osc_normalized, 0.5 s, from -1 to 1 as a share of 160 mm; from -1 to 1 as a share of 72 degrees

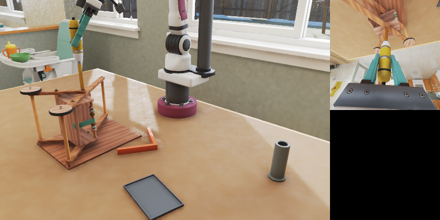R 424 -42 1108, 46 -21 -86, 43 90 0, 31. Camera 865 758 1261, -66 -64 -40, -69 72 0

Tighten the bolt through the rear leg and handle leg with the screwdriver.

[0.002, 0.002, -0.028, 0.000, 0.000, 0.000, 0.97]
